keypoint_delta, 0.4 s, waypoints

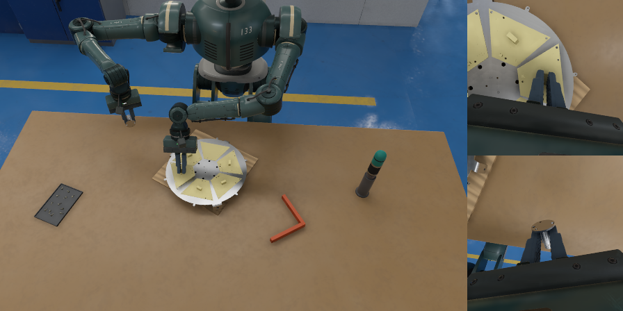R -382 1033 952, 0 100 -1, -93 -1 -36, 16. L -184 1103 777, -2 87 -50, -100 1 4, 7. Base. Camera 1173, 0 80 61, 100 0 0

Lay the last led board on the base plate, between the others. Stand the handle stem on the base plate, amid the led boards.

R500500500493500497507500503 L500502500507499500493499500 B500500500
